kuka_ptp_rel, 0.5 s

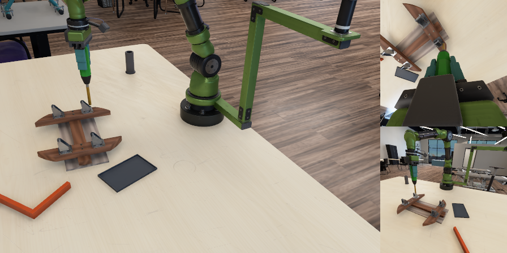R joints -2 18 -30 93 -16 86 -24, 385 -156 216, 0 0 -100, -50 -87 0, 33. Camera 602 977 674, -42 -74 -54, -88 47 3

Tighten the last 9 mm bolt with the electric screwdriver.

PTP_REL {A1 0.07, A2 0.30, A3 0.12, A4 0.83, A5 0.70, A6 -1.39, A7 0.39}
GRIP(0.0)
